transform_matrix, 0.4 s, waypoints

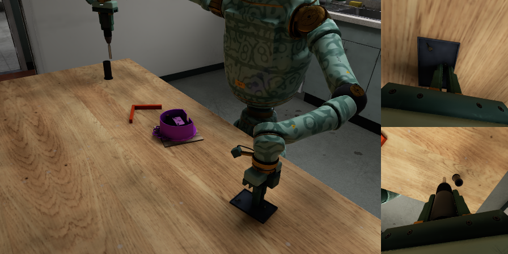R 490 -589 285, 0 0 -100, 57 -82 0, 37. L 492 456 15, 0 0 -100, -99 -12 0, 10. Base. Camera 1039 873 649, -50 -70 -52, -82 57 2
right matrix: 0.820 0.572 -0.002 0.490 0.572 -0.820 0.003 -0.589 0.000 -0.003 -1.000 0.285; gripper: 0.037
left matrix: 0.119 -0.993 -0.001 0.492 -0.993 -0.119 0.002 0.456 -0.002 0.000 -1.000 0.015; gripper: 0.010
base: 0.000 0.000 0.000

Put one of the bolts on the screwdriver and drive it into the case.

right matrix: 0.821 0.572 -0.001 0.489 0.572 -0.821 0.003 -0.589 0.001 -0.003 -1.000 0.287; gripper: 0.027
left matrix: 0.118 -0.993 0.001 0.492 -0.993 -0.118 0.002 0.456 -0.002 -0.002 -1.000 0.014; gripper: 0.001
